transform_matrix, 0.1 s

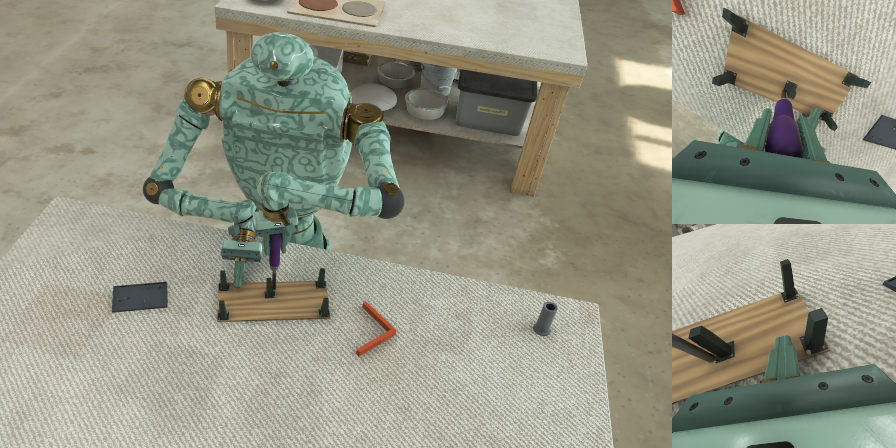R 472 -24 22, 84 14 -52, 17 -99 0, 0. L 460 81 172, 1 0 -100, 47 -88 0, 35. Base. Camera 1794 445 1441, -76 -12 -65, -21 98 7
right matrix: 0.511 0.168 0.843 0.472 0.086 -0.986 0.144 -0.024 0.855 -0.001 -0.518 0.022; gripper: 0.000
left matrix: 0.883 0.470 0.010 0.460 0.470 -0.883 0.003 0.081 0.010 0.002 -1.000 0.172; gripper: 0.035
base: 0.000 0.000 0.000

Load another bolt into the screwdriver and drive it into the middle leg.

right matrix: 0.524 0.167 0.835 0.471 0.089 -0.986 0.141 -0.024 0.847 0.000 -0.532 0.017
left matrix: 0.883 0.470 0.009 0.460 0.470 -0.883 0.003 0.081 0.010 0.002 -1.000 0.170; gripper: 0.025
